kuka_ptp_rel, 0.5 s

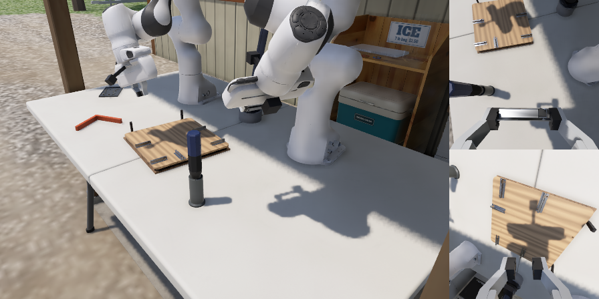R joints 5 2 28 139 32 36 -2, 467 -57 208, -7 35 -93, 15 -92 -36, 20. L joints -2 -20 -23 147 22 80 -138, 385 415 285, -20 -61 -77, -95 30 1, 57. Camera 945 966 587, -56 -67 -48, -77 64 0

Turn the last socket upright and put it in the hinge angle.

R: PTP_REL {A1 -6.93, A2 5.66, A3 -4.24, A4 -12.48, A5 17.42, A6 15.76, A7 -20.32}
L: PTP_REL {A1 7.04, A2 2.66, A3 4.85, A4 -2.61, A5 16.37, A6 -1.75, A7 8.03}
L: GRIP(47.1)
